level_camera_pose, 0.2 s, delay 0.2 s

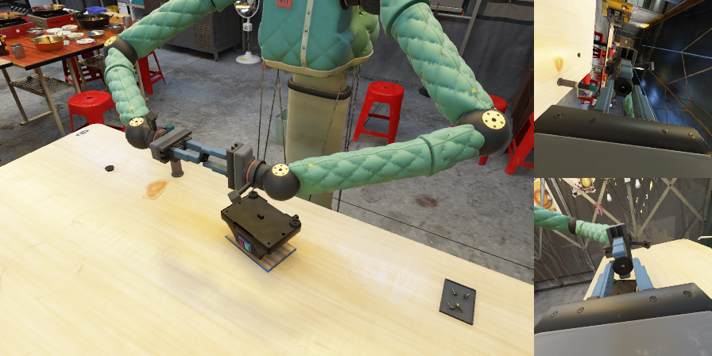R -161 486 744, 86 0 -50, -50 0 -86, 34. L -142 486 735, -88 -1 47, 1 -100 0, 32. Camera 797, 1 60 80, 100 -2 0
R460622436586500450450500414034 L464622434412499547501400500032

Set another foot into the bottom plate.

R460622436586500450450500414046 L464622434412500547501400500027
